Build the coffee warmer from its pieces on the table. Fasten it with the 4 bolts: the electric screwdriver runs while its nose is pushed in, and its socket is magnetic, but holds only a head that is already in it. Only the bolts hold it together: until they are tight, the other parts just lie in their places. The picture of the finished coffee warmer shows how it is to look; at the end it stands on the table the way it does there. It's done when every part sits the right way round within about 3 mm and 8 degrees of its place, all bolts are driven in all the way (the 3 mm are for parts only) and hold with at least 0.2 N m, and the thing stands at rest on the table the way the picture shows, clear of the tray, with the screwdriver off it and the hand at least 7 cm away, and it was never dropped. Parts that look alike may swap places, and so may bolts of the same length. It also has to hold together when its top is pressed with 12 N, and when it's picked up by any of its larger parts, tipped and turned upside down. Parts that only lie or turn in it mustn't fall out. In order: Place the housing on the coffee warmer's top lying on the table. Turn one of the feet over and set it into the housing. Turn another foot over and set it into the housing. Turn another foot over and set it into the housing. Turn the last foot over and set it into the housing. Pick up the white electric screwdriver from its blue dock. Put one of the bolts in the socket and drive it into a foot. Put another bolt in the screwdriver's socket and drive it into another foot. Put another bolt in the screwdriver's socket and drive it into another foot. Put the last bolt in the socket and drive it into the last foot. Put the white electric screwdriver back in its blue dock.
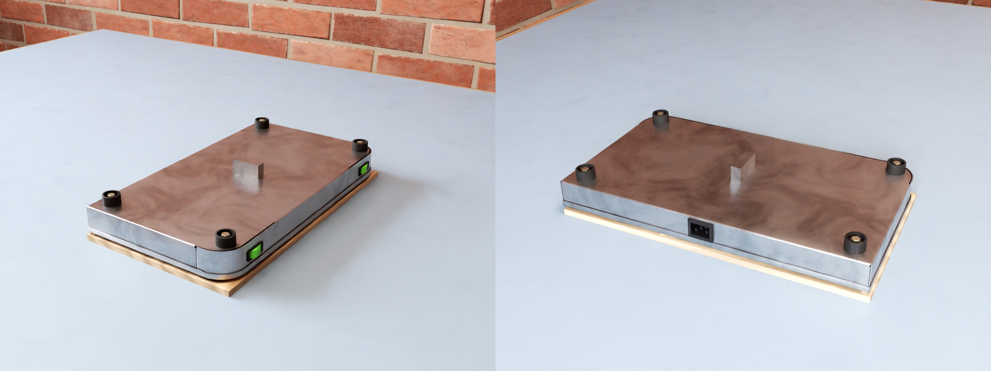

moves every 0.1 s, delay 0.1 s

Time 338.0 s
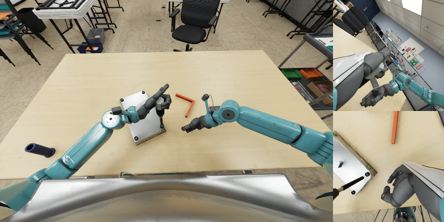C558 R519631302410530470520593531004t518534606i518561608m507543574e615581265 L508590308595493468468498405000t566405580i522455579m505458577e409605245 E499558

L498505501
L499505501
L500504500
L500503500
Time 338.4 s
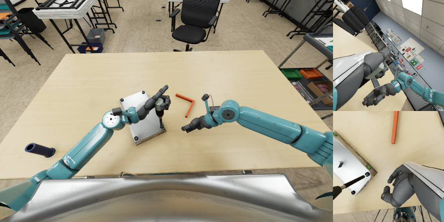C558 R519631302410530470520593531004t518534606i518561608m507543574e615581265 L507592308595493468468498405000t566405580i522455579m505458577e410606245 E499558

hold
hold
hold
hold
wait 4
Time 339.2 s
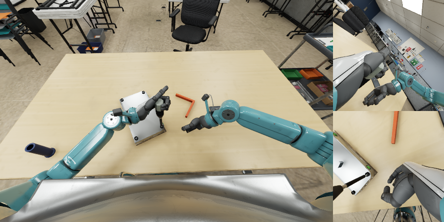C558 R519631302410530470520593531004t518534606i518561608m507543574e615581265 L507593308594493468468498405000t566405580i522455579m505458577e410606244 E499558

hold
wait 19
Li500501494
hold
hold
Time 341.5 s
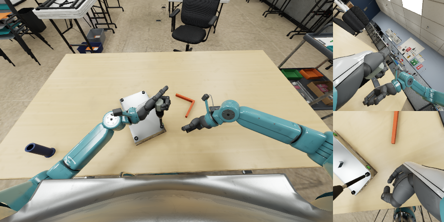C558 R519631302410530470520593531004t518534606i518561608m507543574e615581265 L507593308594493468468498405000t566405580i522455579m505458577e410606244 E499558

hold
hold
hold
hold
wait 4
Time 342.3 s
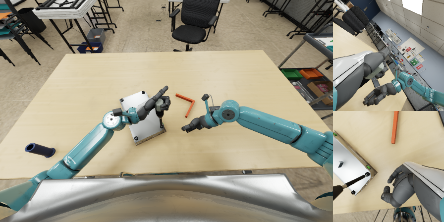C558 R519631302410530470520593531004t518534606i518561608m507543574e615581265 L507593308594493468468498405000t566405580i521456579m505458577e410606244 E499558

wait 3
L500500501
L501501501
hold
L501501500
hold
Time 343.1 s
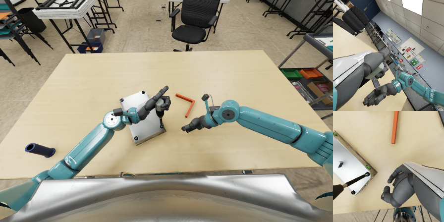C558 R519631302410530470520593531004t518534606i518561608m507543574e615581265 L508593308594493468468498405000t566405580i521456579m505458577e411606244 E499558

hold
hold
L500501500
hold
hold
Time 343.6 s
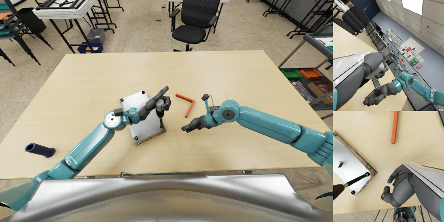C558 R519631302410530470520593531004t518534606i518561608m507543574e615581265 L508594308594493468468498405000t566405580i521456579m505458577e411606244 E499558

L499500500
hold
L499501500
L500502500
hold
L500501500
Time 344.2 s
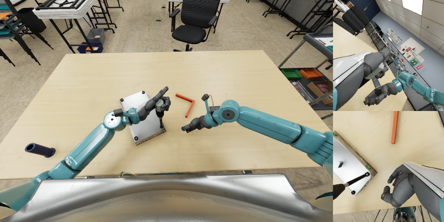C558 R519631302410530470520593531004t518534606i518561608m507543574e615581265 L508594308594493468468498405000t566405580i521456579m505458577e411607244 E499558

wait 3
L500501500
hold
L500501499
L500502499
L500503500
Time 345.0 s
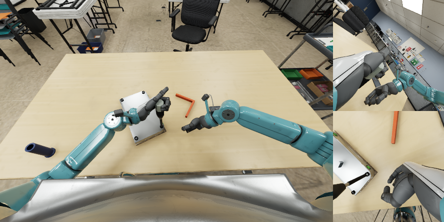C557 R518628305410530468520593532004t518534606i518561608m507543574e614578269 L507591311595493470470498405000t566405580i521456579m505458577e412603245 E499558

L500499500
hold
hold
L500500500
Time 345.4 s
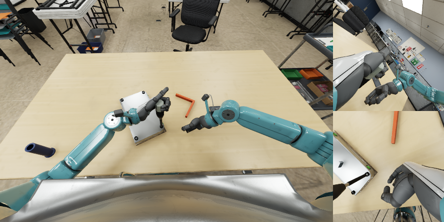C557 R518628305410530468520593532004t518534606i518561608m507543574e614578269 L507591311595494470470498405000t566405580i521456579m505458577e411603245 E499558

hold
hold
hold
hold
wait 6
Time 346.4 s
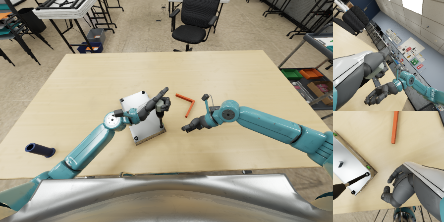C557 R518628305410530468520593532004t518534606i518561608m507543574e615578269 L507591311595493470470498405000t566405580i521456579m505458577e411603244 E499558

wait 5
L500499500
hold
L500498501
hold
hold
hold
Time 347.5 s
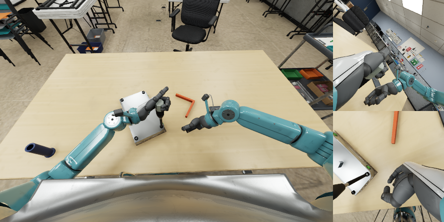C558 R519631302410530470520593531004t518534606i518561608m507543574e615581265 L508594309594493468468498405000t566405580i521456579m505458577e411607244 E499558

L500499500
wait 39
L500500499
hold
hold
L500501500
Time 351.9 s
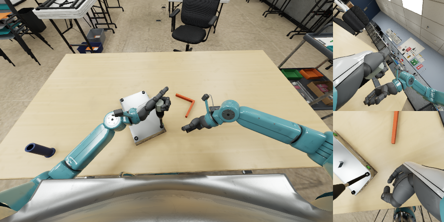C558 R519631302410530470520593531004t518534606i518561608m507543574e615581265 L508594308594493468468498405000t566405580i521456579m505458577e411607244 E499558

hold
hold
L501500499
hold
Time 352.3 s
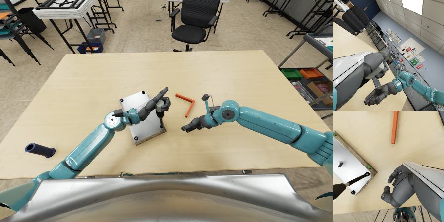C558 R519631302410530470520593531004t518534606i518561608m507543574e615581265 L508595308594493468468498405000t566405580i521456579m505458577e411607244 E499558

L500501500
hold
L500502500
L500502500
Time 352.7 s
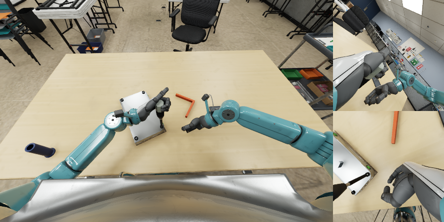C558 R519631302410530470520593531004t518534606i518561608m507543574e615581265 L508595308594493468468498405000t566405580i521456579m505458577e412607243 E499558

L500502500
hold
hold
hold
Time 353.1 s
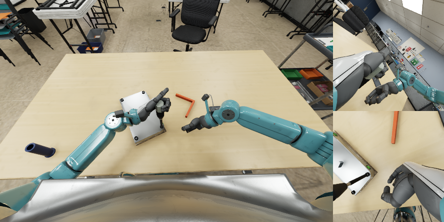C557 R518628305410530468520593532004t518534606i518561608m507543574e615578269 L507592311595493470470498405000t566405580i521456579m505458577e412604244 E499558

L500500500
hold
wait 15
L500501500
L500503500
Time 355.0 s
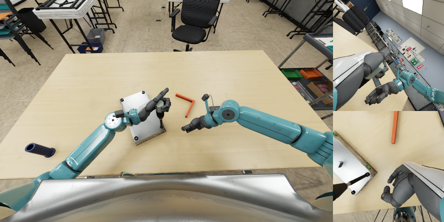C557 R518628305410530468520593532004t518534606i518561608m507543574e615578269 L507592311595493470470498405000t566405580i521456579m505458577e412604244 E499558

L500504500
L500504500
hold
L500504500
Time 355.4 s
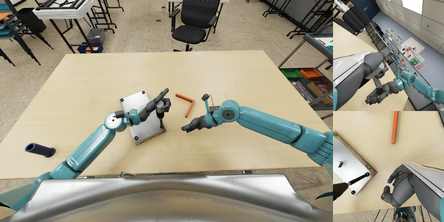C557 R518628305410530468520593532004t518534606i518561608m507543574e614578269 L507593311595494470470499405000t566406580i521456579m505458577e412604244 E499558

hold
hold
L500504501
hold
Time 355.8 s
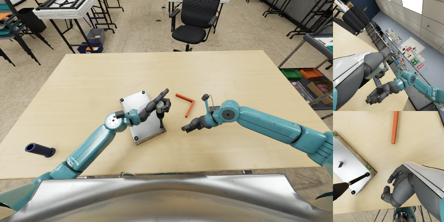C557 R518628305410530468520593532004t518534606i518561608m507543574e614578269 L507593311595494470470499405000t566406580i521456579m505458577e412604244 E499558

hold
L500504500
hold
hold
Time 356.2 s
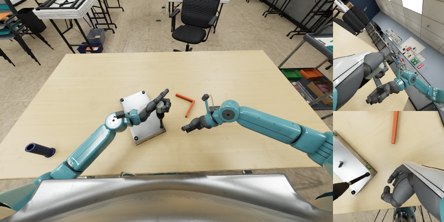C557 R518628305410530468520593532004t518534606i518561608m507543574e614578269 L507594311595494470470499405000t567406580i521456579m505458577e413604244 E499558

L499504500
hold
L500504500
L500504501
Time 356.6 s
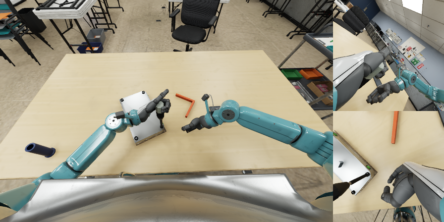C557 R518628305410530468520593532004t518534606i518561608m507543574e614578269 L507594311595494470470499405000t567406580i521456579m505458577e413604244 E499558

hold
L500504500
L500505500
hold
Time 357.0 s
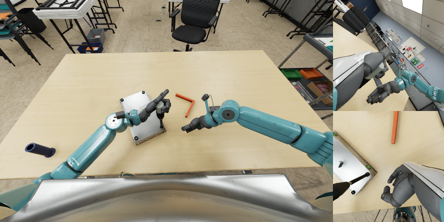C557 R518628305410530468520593532004t518534606i518561608m507543574e614578269 L507594311595494470470499405000t567406580i521456579m505458577e413604244 E499558

hold
hold
hold
hold
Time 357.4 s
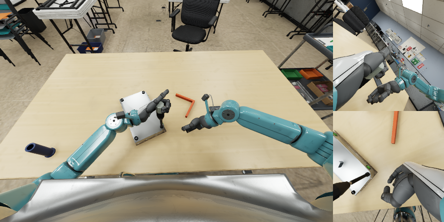C557 R518628305410530468520593532004t518534606i518561608m507543574e614578269 L507595311595495470470499405000t567406580i521456579m505458577e413604244 E499558

hold
hold
hold
hold
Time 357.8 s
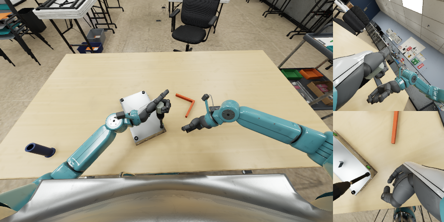C557 R518628305410530468520593532004t518534606i518561608m507543574e614578269 L507595311595494470470499405000t567406580i521456579m505458577e413604244 E499558

L500504500
hold
hold
L499504501
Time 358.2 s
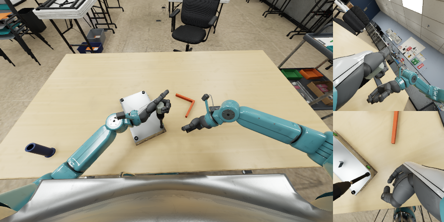C557 R518628305410530468520593532004t518534606i518561608m507543574e614578269 L507595311595494470470499405000t567406580i521456579m505458577e413604243 E499558

hold
hold
L500504500
Lm500500493
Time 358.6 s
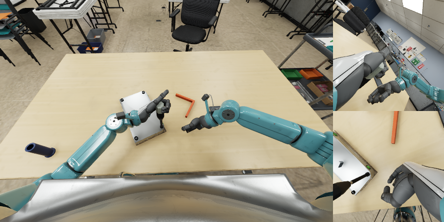C557 R518628305410530468520593532004t518534606i518561608m507543574e614578269 L507595311595494471470499404000t567406580i522455579m505458577e413604243 E499558

hold
hold
hold
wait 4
Le532514480
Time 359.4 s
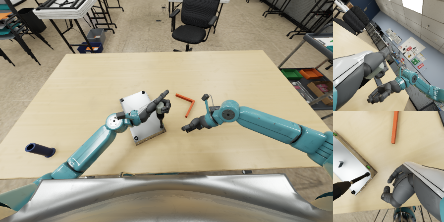C557 R518628305410530468520593532004t518534606i518561608m507543574e614578269 L507595311595495470470499405000t567406580i521456579m505459577e413604244 E499558

hold
hold
hold
hold
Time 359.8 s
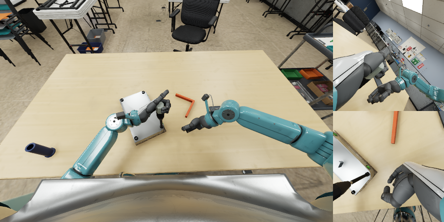C557 R518627305410530468520593532004t518534606i518561608m507543574e614578269 L507595311595495470470499405000t567406580i521456579m505459577e420608239 E499558

hold
hold
hold
hold
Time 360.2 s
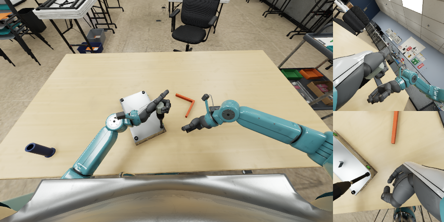C557 R518627305410530468520593532004t518534606i518561608m507543574e614578269 L507595311595495470470499405000t567406580i521456579m505459577e420608239 E499558

hold
hold
hold
hold
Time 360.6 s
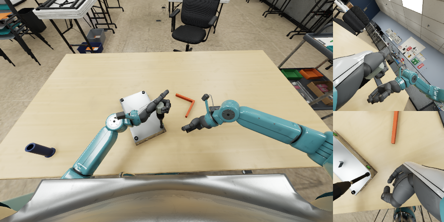C557 R518627305410530468520593532004t518534606i518561608m507543574e614578269 L507595311595495470470499405000t567406580i521456579m505459577e421608239 E499558

hold
hold
hold
hold
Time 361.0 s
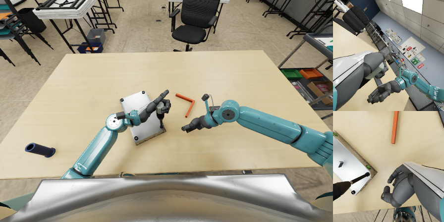C557 R518627305410530468520593532004t518534606i518561608m507543574e614578269 L507595311595495470470499405000t567406580i521456579m505459577e421608239 E499558

hold
hold
hold
hold
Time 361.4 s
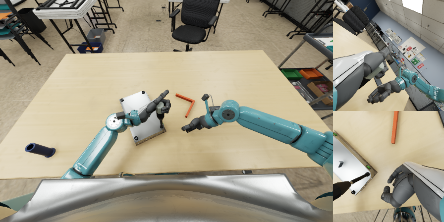C557 R518627305410530468520593532004t518534606i518561608m507543574e614578269 L507595311595495470470499405000t567406580i521456579m505459577e421608239 E499558

hold
hold
hold
hold
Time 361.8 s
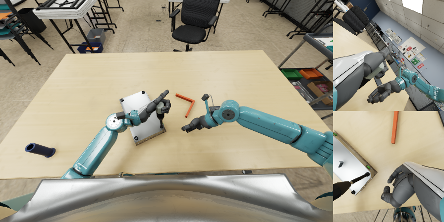C557 R518627305410530468520593532004t518534606i518561608m507543574e614578269 L507595311595495470470499405000t567406580i521456579m505459577e421608239 E499558

hold
hold
hold
hold
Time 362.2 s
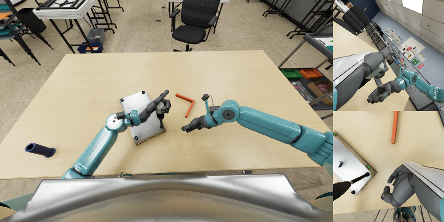C557 R518627305410530468520593532004t518534606i518561608m507543574e614578269 L507595311595495470470499405000t567406580i521456579m505459577e421608239 E499558

hold
hold
hold
hold
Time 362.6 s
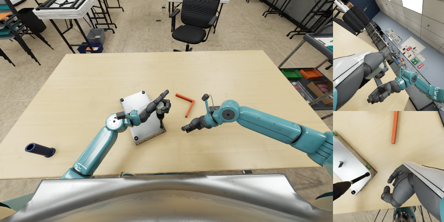C557 R518627305410530468520593532004t518534606i518561608m507543574e614578269 L507595311595495470470499405000t567406580i521456579m505459577e421608239 E499558

hold
hold
hold
hold
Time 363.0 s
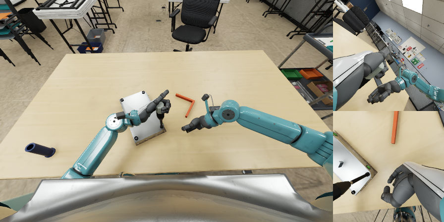C557 R518627305410530468520593532004t518534606i518561608m507543574e614578269 L507595311595495470470499405000t567406580i521456579m505459577e421608239 E499558

hold
hold
hold
hold
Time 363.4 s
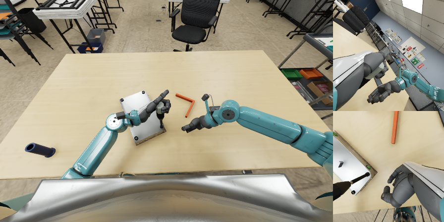C557 R518627305410530468520593532004t518534606i518561608m507543574e614578269 L507595311595495470470499405000t567406580i521456579m505459577e421608239 E499558

hold
hold
hold
hold
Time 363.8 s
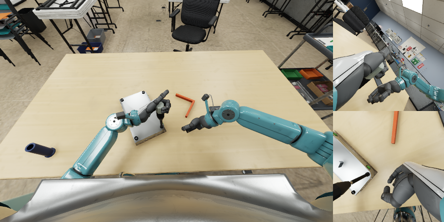C557 R518627305410530468520593532004t518534606i518561608m507543574e614578269 L507595311595495470470499405000t567406580i521456579m505459577e421608239 E499558

hold
hold
hold
hold
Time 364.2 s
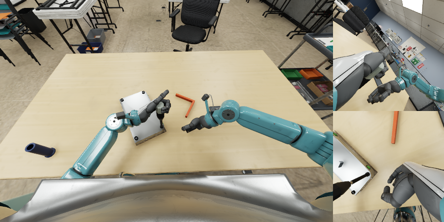C557 R518627305410530468520593532004t518534606i518561608m507543574e614578269 L507595311595495470470499405000t567406580i521456579m505459577e421608239 E499558

hold
hold
hold
Le500500499
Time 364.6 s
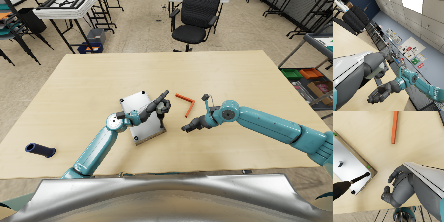C557 R518627305410530468520593532004t518534606i518561608m507543574e614578269 L507595311595495470470499405000t567406580i521456579m505459577e421608239 E499558

Le491496504
Le482493509
Le480491512
R501500500500500499500 Le485493509
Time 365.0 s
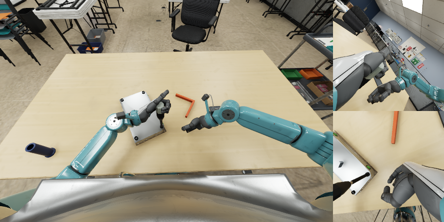C557 R518628305410530468520593532004t518534606i518561608m507543574e614578269 L507595311595495470470499405000t567406580i521456579m505459577e416606242 E499558

R503499500500500497500 L500503500
R506497499500500495500 L500502500
R510495498499500491500 L500499500
R514493497499500487500 L499496500
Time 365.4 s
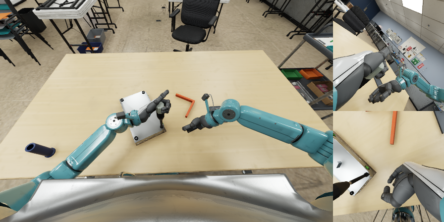C557 R519627305411533468523592532004t518534606i518561608m507543574e615577269 L507595311595495470470499405000t567406580i521456579m505459577e412604245 E499558

R518491496499500484500 L499491501
R521490495499501483500 L500486501
R523490496499501482500 L502479502499498498500
R525491498499502482500 L504478503497497498500
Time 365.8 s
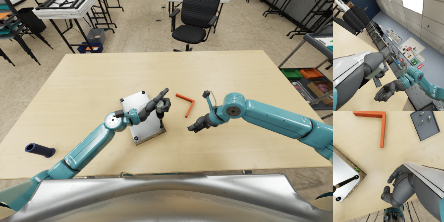C558 R528627300420551470543585530004t518534606i518561608m507543574e617576267 L508595308595493468468498405000t567406580i521456579m505459576e410606245 E499558

R527493502500503482500 L507479505496496498500
R528495505500504482500 L510480507494494497500
R530498508500504482500 L512483509493493496500
R532501512501505483500 L513487509492492494500
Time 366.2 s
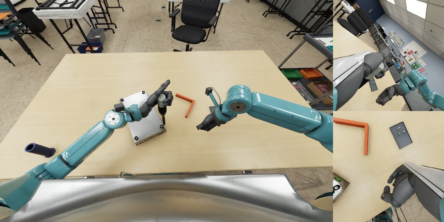C558 R540625301434570473565571527004t518534606i518561608m507543574e618571270 L511586311596488475474493404000t567406580i521456579m505459576e407603250 E499558

R534505517502507484500 L514494509492491492500
R534509521503507484500 L513499508492491490500
R533513524503507483500 L511505508492491488500
R531516527503506483500e492500511 L510508507492492486500
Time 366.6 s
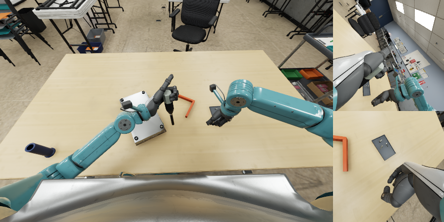C558 R555627308451585480582553521004t518534606i518561608m507543574e618569272 L516582315596474488484484403000t567406580i521456579m505459576e416607248 E499558

R529519529504506483500 L509511507493493486500
R527521529505505483500 L506513508493493486500
R525520527506503483500 L502514509493493485500
R525519525506502483500 L501512508494494484500
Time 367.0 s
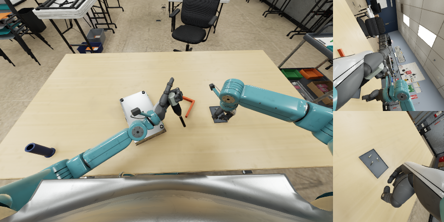C557 R567632323472595487594530517004t518534606i518561608m507543574e613567281 L519582321589454504492476403000t567406580i521456579m505459576e417603255 E499558

R525519522506501482500 L501509508494495484500
R524518519506501483500 L501507510493495484500i501500494
R520516516506500485500 L500505513492495483500
R516513513505500488500 L498506516492495483500
